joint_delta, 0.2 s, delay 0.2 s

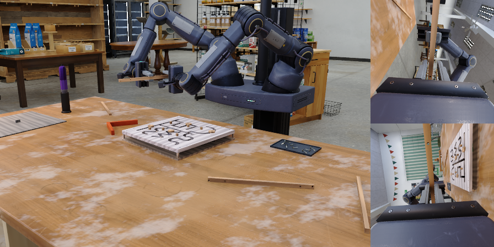R joints 45 44 5 95 62 84 -58, 476 -271 197, 38 93 -2, -1 -1 -100, 11. L joints -19 72 3 77 75 73 130, 425 -227 201, -38 -92 0, 0 0 100, 26. Torso joints 505. Base. Camera 1578 829 431, -74 -61 -27, -63 77 0

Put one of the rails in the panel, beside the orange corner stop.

R500500500500500500500489 L519494492498485520504500
